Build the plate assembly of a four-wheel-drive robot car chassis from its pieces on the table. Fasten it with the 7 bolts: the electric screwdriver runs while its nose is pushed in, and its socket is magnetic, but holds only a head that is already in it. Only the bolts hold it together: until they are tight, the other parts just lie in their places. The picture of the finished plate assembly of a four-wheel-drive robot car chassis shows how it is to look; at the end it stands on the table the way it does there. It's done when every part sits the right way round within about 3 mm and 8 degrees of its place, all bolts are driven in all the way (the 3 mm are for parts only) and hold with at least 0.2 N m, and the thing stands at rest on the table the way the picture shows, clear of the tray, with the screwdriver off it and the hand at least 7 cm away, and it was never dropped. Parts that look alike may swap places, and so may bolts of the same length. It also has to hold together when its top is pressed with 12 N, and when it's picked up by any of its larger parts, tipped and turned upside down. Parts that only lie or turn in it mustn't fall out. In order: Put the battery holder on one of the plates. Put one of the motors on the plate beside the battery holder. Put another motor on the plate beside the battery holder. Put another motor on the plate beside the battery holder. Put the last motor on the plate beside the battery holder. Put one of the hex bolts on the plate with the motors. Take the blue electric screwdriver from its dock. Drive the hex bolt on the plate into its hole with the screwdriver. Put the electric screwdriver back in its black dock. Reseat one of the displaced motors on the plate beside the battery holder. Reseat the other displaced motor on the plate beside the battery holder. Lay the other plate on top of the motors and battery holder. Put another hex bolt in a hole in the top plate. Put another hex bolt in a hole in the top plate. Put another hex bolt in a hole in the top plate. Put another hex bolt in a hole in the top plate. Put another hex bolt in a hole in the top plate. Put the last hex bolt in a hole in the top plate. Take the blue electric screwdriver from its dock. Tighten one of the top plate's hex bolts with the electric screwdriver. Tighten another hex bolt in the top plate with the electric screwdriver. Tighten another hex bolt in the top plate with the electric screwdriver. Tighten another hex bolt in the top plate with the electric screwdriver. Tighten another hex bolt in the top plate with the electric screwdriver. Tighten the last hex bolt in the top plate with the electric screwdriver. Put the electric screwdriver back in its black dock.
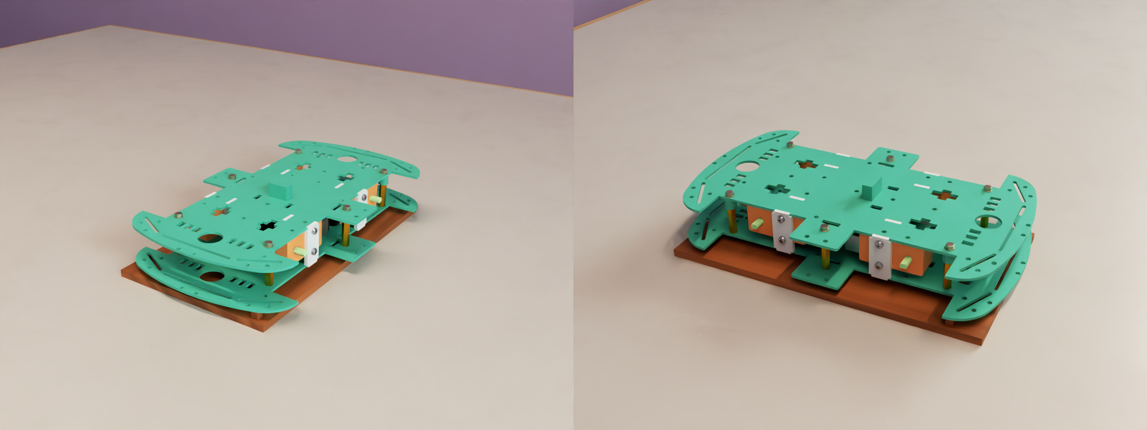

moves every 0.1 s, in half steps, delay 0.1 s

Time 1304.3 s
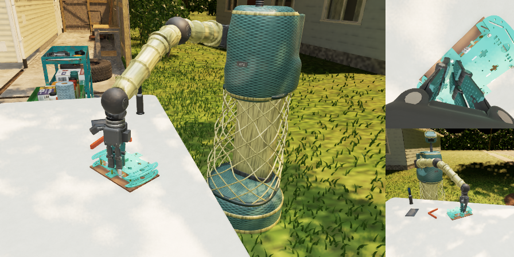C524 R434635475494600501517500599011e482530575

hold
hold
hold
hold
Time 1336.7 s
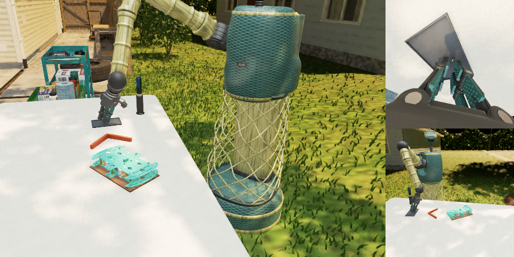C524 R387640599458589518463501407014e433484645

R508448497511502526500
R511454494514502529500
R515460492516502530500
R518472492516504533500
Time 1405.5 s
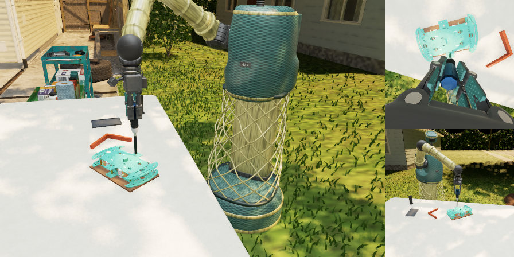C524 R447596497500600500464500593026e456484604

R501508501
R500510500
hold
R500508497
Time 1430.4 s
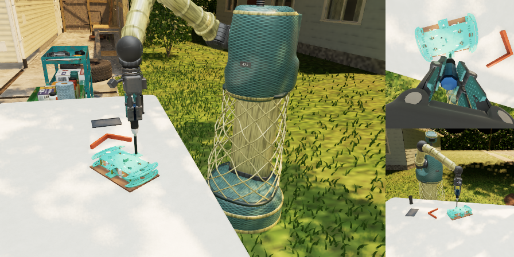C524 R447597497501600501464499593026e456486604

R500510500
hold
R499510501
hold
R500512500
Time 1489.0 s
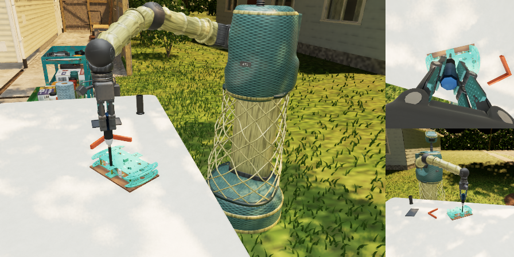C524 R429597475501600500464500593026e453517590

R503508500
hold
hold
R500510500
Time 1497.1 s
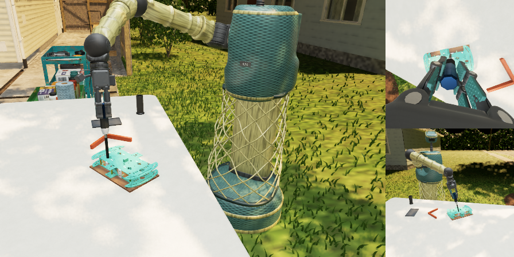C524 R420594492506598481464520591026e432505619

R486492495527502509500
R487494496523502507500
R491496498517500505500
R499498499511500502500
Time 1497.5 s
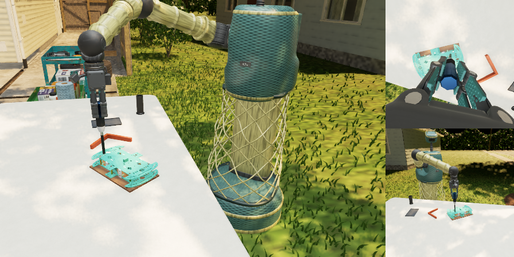C524 R417593492501600498464502593026e440507608

R500498500504500501500
hold
hold
hold
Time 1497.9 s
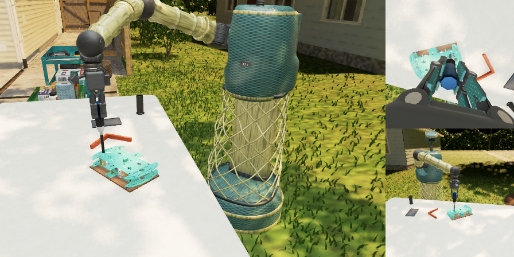C524 R417593491501600500464500593026e441508606

hold
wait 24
R500500500
R496502499
R491506498500500503500
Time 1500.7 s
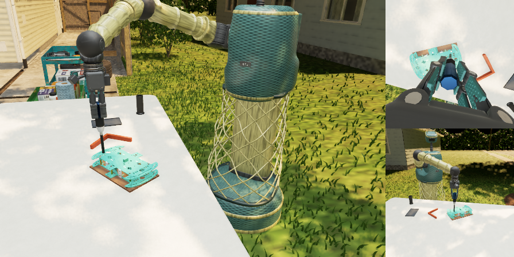C524 R417593491501600500464500593026e441508606

R488506495
R491506495
R496504496
R499504499
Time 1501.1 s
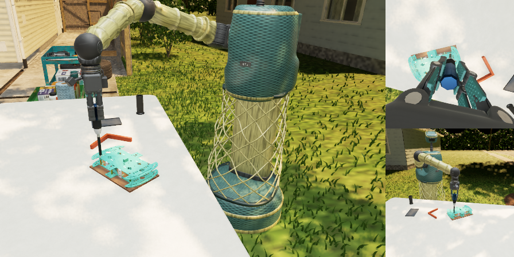C524 R415595490500600500464500593026e441510605

R499502499
R500500500
R500500500
R501502501
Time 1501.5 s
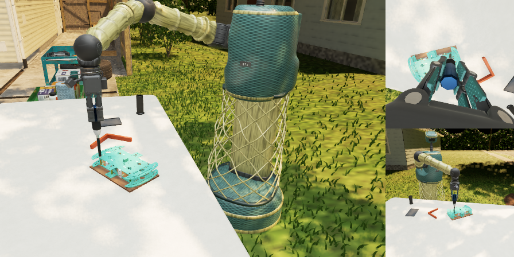C524 R415596490500600500464500593026e441511604

hold
R501506501
R500508500
R500510500
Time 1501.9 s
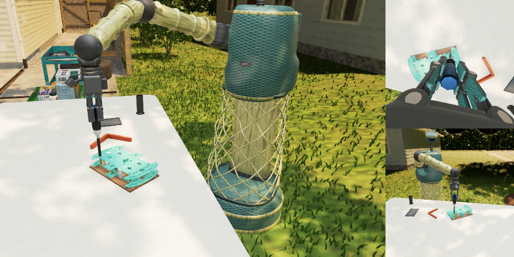C524 R415596490500600500464500593026e441511604

R501512499
hold
hold
hold
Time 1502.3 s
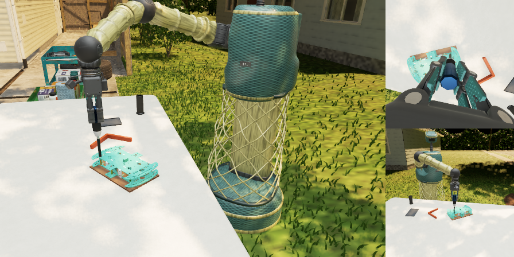C524 R415597490500600500464500593026e441511604

R500508500
hold
hold
hold
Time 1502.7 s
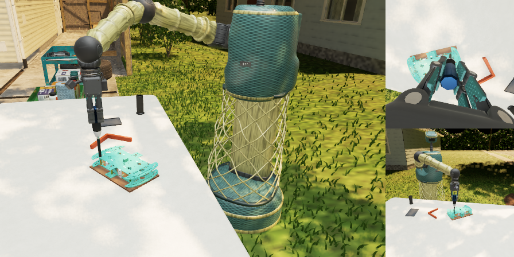C524 R415597490500600500464500593026e441511604

R501506501
hold
hold
R503506500
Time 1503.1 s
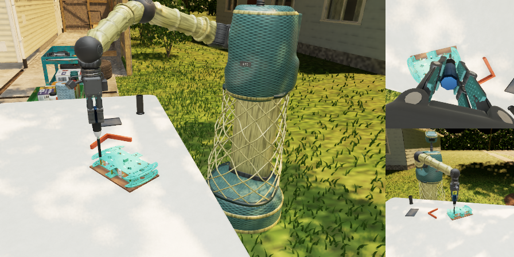C524 R415597490500600500464500593026e441511604

hold
hold
R501506501
hold
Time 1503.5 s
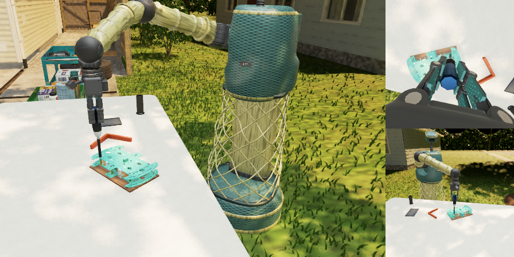C524 R415597490499600500464500593026e441511604

R500508500
R500508500
R501510501
R500508500
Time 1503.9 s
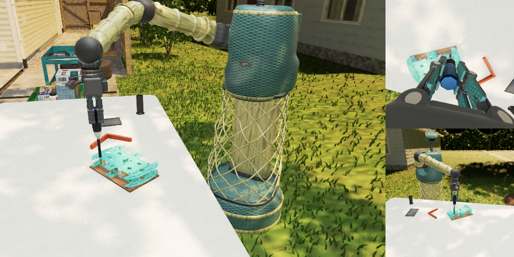C524 R415598490500600500464500593026e441511604

hold
hold
R501508499
hold
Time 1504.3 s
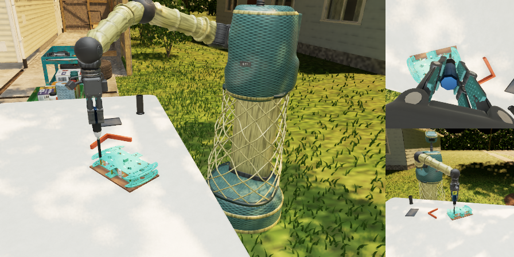C524 R415598490500600500464500593026e441512604

hold
hold
R500508500
hold
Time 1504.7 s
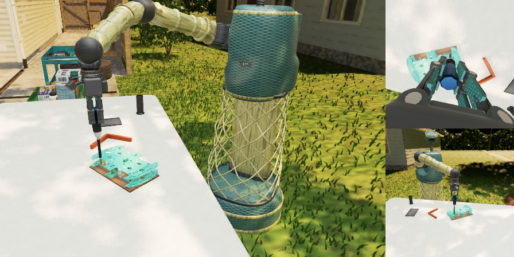C524 R415598490500600500463500593026e441512604

hold
hold
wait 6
R503506500499500501500
R507502504497500506500
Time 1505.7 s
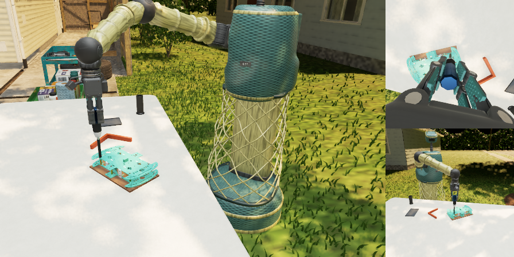C524 R415598490499600500464500593026e441511604

R516498509495500512500
R529498516490500520500
R538502521484500526500
R542506522486500528500e517426526
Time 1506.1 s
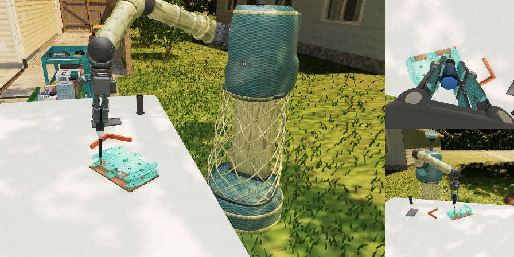C524 R420598493485599492464502593026e441500610

R543508521486500528500
R542512522487500526500
R538514521488500522500
R532512518491500516500
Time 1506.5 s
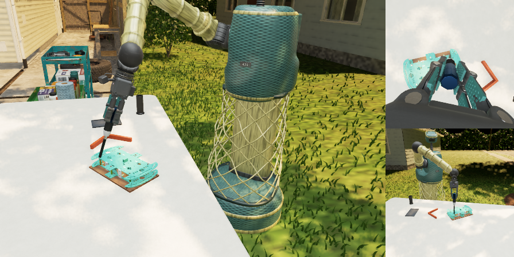C524 R429600498464591481463504593026e448485612

R523510513493500510500
R513504506497500506500
R506500503
R501496501
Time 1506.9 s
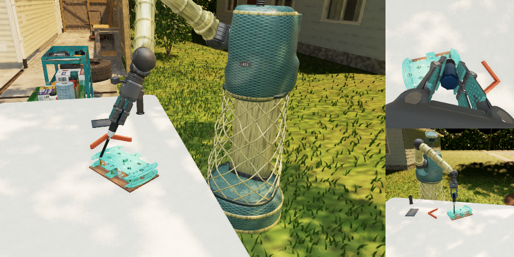C524 R432601499459588478462505593026e452481611

R500494500
R499490499501500499500
R499490499
hold
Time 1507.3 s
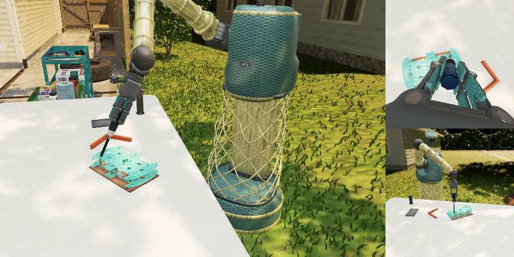C524 R432600499460589479463505593026e452481611

hold
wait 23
R501496501
R501492501501500499500
R502486504503500494500
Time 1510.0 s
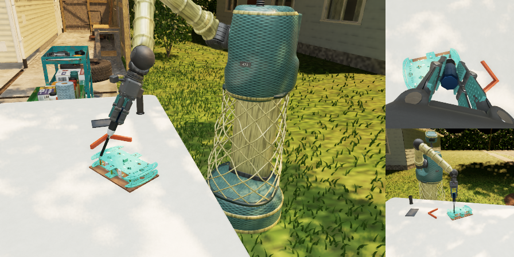C524 R432600499460589479462505593026e451481612

R503480508505500488500
R502476515511500483500
R501476520514500475500
R500478521516500471500
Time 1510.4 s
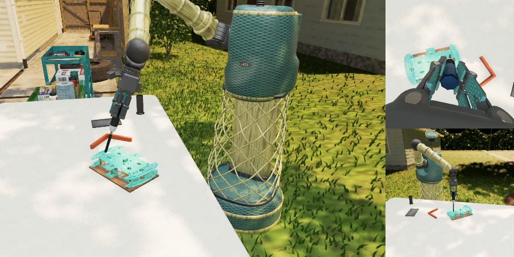C524 R432595502472595486463503593026e445484617

R498484523516500468500
R498488523514500470500
R501492520513500474500
R501494514512500481500
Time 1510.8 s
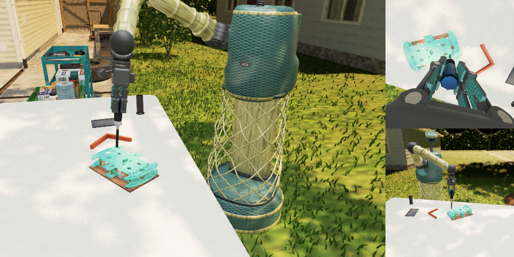C524 R432593507493600496464501593026e438491621

R500496508508500488500
R500498506504500493500
hold
hold
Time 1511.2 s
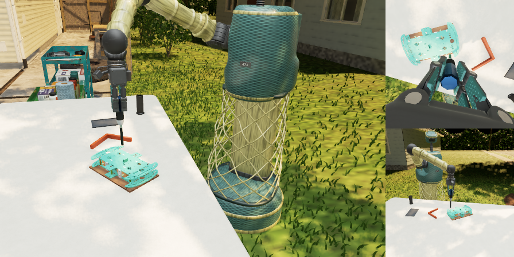C524 R431593508500600500464500593026e436493621

hold
hold
hold
hold
hold
hold
hold
R501498501
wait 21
R500498500
R496500499
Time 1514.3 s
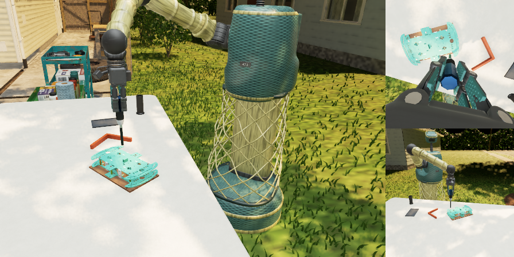C524 R431593508499600500464500593026e436493621

R491504498
R489508498499500501500
R489510498
R493508499
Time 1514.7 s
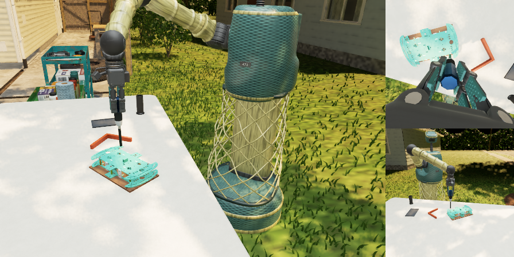C524 R429594508499600499464500593026e436495621

R497504500
R500502500
R501500501
R503500500
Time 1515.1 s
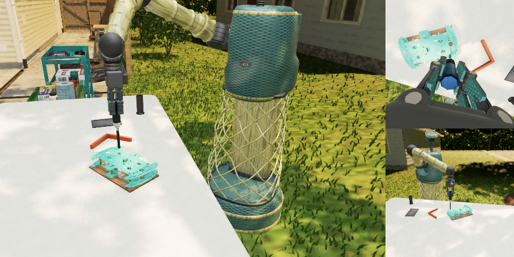C524 R428596508499600499464500593026e435496621

hold
R501502501501500501500
R501504501
R501508501
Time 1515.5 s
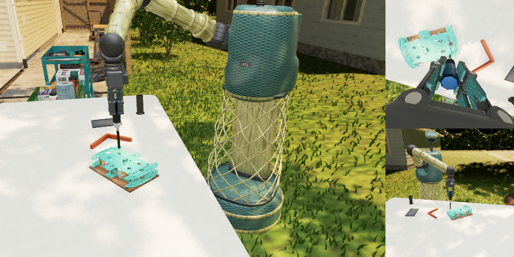C524 R429596508498600499464500593026e436495620

R501510499
R501510499
hold
hold
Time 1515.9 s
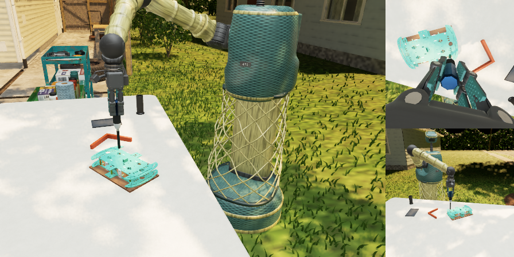C524 R429597507498600500464499593026e436496620

R500508500
hold
R501508501
R501506501
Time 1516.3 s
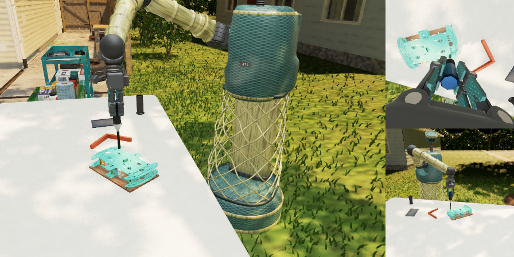C524 R429597507498600500464500593026e436496620

hold
R500508500
hold
R500508500
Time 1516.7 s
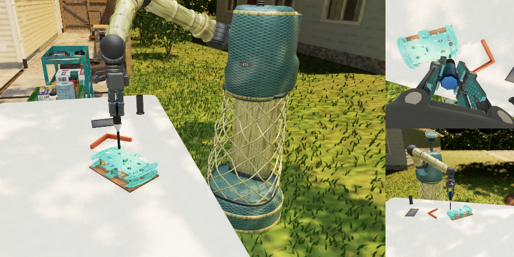C524 R429597508498600500464500593026e436496620

hold
hold
R500508500
R499508501
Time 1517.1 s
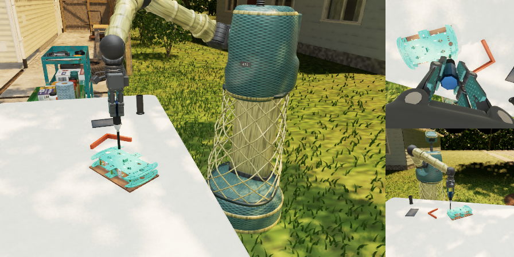C524 R429597508498600500464500593026e436496620

R499508501
hold
R500508500
R500508500
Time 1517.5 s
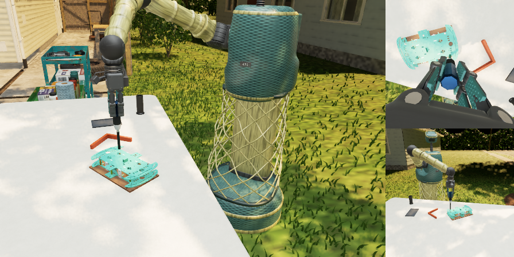C524 R428598508499600499464500593026e435496620

hold
R500508500
hold
R500510500
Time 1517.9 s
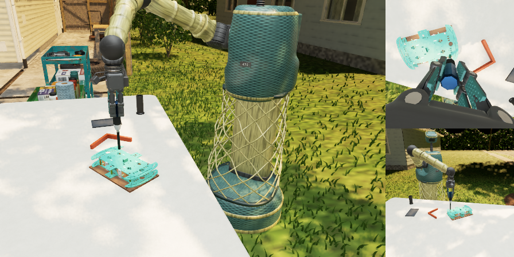C524 R429598508498600500464500593026e436497620

hold
hold
hold
hold
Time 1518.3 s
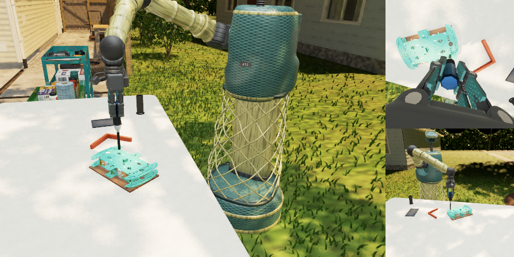C524 R429598508498600500464500593026e436497620

hold
hold
hold
hold
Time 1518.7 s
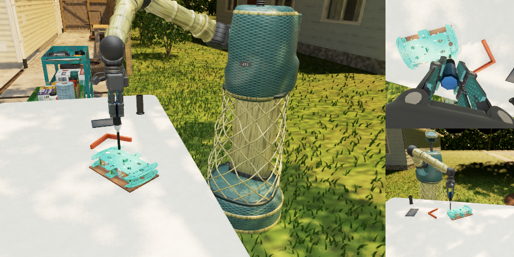C524 R429598508498600500464500593026e435497620

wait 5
R500506500
R503502497503500503500
R508498491507500507500
R518500481516500515500
R527504470522500520500
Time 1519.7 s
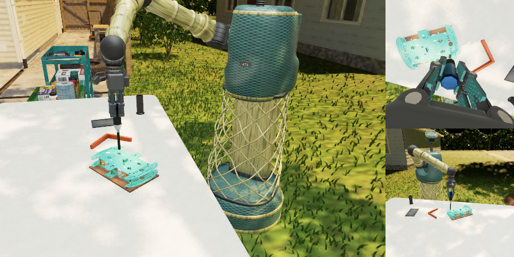C524 R430597506496600503464496593026e440496614

R534508466524500524500
R534512466524500524500
R532514467521500522500
R530516467521500519500
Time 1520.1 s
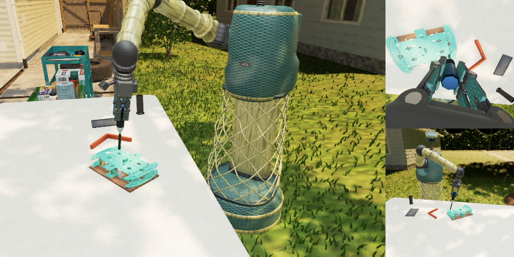C524 R436599499479595521467472590026e456498596

R527516470518498516500
R522516476513498515500
R513510485506500508500
hold
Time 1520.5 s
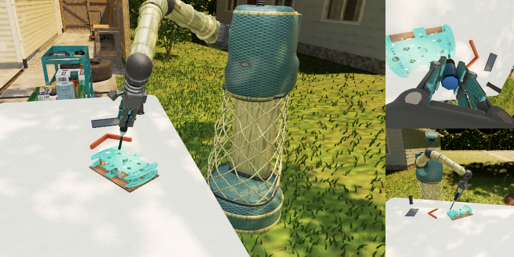C524 R441601494468588534471456585026e467504585

hold
R500498500
R501494499
R501492499
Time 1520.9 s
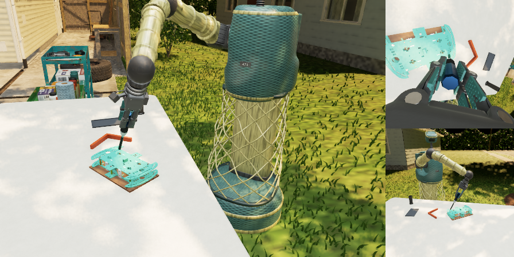C524 R441601493468588534471456585026e467504585

R500492500
hold
R501496501
hold
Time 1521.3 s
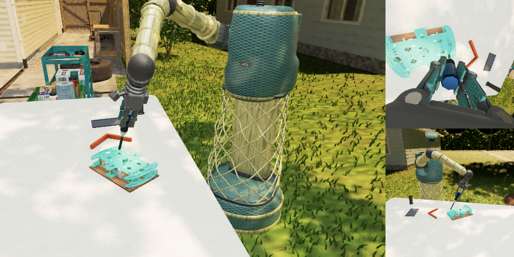C524 R441601493468589533471457586026e467503585

hold
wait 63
R500494500
R500490500
R501482501
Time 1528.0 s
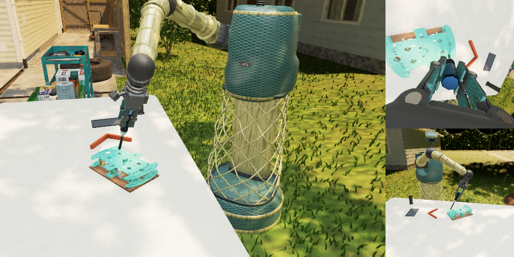C524 R441600494468589533471457585026e467503586

R503470500
R503460500
R503456500
R501462499
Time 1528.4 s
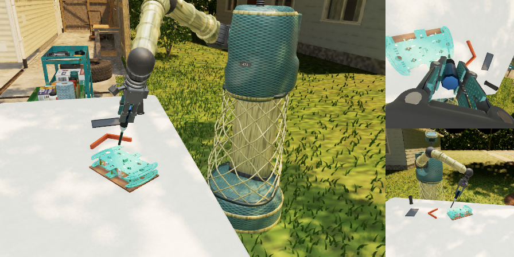C524 R441594493468589533471457586026e467499587

R500472500
R501484501
hold
hold
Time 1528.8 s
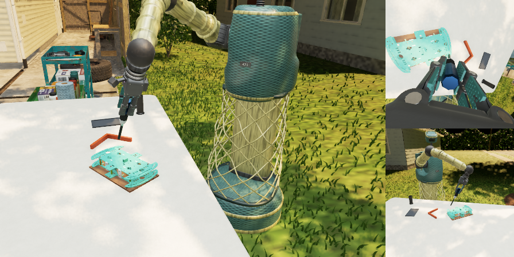C524 R442589493468589533471457586026e467497588

hold
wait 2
R499498501 B500500497
R486498512500502500500 B500500487
R463498531500506500500e480486522 B500500472
